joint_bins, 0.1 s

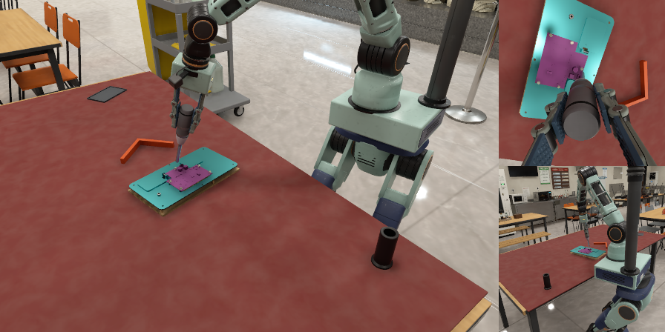R joints 3 32 -37 100 9 42 109, 469 -337 198, 5 -30 -95, 52 -81 28, 36. Torso joints 330. Base. Camera 1048 390 671, -63 -54 -56, -65 76 -1

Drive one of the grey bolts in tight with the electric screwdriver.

129 128 129 129 129 126 127 37 128 128 128 128
